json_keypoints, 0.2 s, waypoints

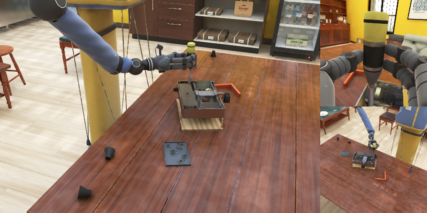R 516 -274 246, 78 62 5, 63 -78 1, 31, tips 0 -27 176, 15 26 178, -15 26 178. Base. Camera 869 -1639 757, -30 82 -48, 94 35 1
{"arm": {"points": [422.7, -349.1, 240.3, 500.4, -254.4, 245.8, 532.0, -293.9, 246.2], "thumb": [0.0, -27.2, 176.2], "index": [15.2, 26.0, 177.7], "middle": [-15.2, 25.8, 177.7]}, "base": [0.0, 0.0, 0.000]}

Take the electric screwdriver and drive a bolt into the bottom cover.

{"arm": {"points": [422.1, -349.4, 237.7, 504.5, -260.4, 241.7, 527.1, -288.7, 241.9], "thumb": [0.0, -6.6, 168.2], "index": [15.2, 10.9, 172.7], "middle": [-15.2, 9.0, 171.9]}, "base": [0.0, 0.3, 0.000]}
